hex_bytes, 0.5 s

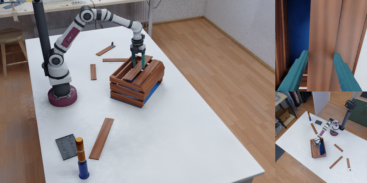R 24 956 1502, 7 100 -3, 89 -8 -45, 48. Camera 1144, 1 61 79, 100 -2 0

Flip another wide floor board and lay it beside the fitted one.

8027F8867800800800841
